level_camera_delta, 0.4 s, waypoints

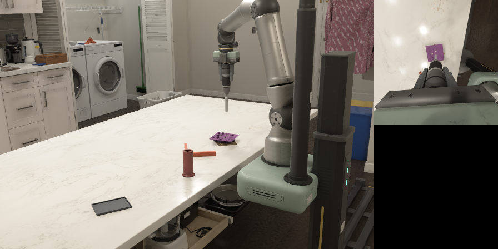R 171 301 1790, 0 100 0, 88 0 -47, 37. Base. Camera 604, -1 28 96, 100 3 0

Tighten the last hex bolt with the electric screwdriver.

R478562499500499500490 B500501500
